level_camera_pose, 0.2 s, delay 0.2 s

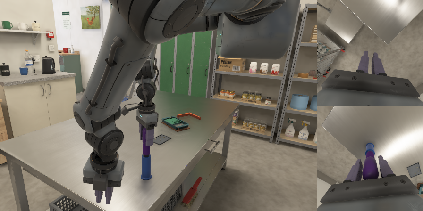R -41 381 759, 0 100 1, -48 -1 88, 48. L -142 418 473, -10 98 18, 99 10 -2, 15. Base. Camera 561, 1 29 96, 100 -3 0
R490595440500600501452499588048 L465604368490598518599510498015 B500500500

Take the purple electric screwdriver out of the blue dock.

R490595440500600501452499588024
